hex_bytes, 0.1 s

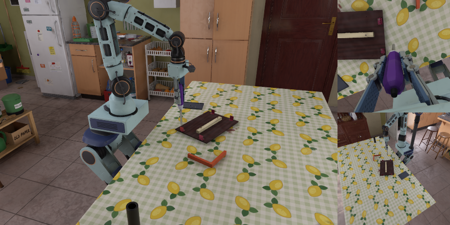R 43 490 1170, 4 100 4, -51 6 -86, 28. Base. Camera 726, -1 43 90, 100 3 0

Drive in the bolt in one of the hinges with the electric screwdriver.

7C470B87580C8067EDFD3800800800
